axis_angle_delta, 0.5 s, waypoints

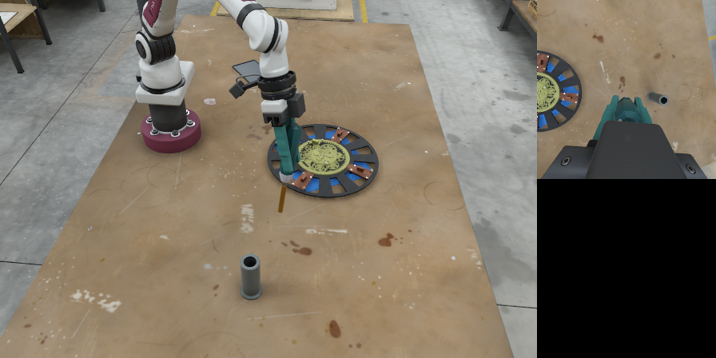R 368 -355 1001, 21 -21 -95, -34 -93 13, 28. Camera 385 -996 1563, -7 72 -69, 100 10 0

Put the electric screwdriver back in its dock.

position: -4.3 -10.3 1.3; rotation: 0.02 -0.17 -0.99 40.7; gripper: 0.0
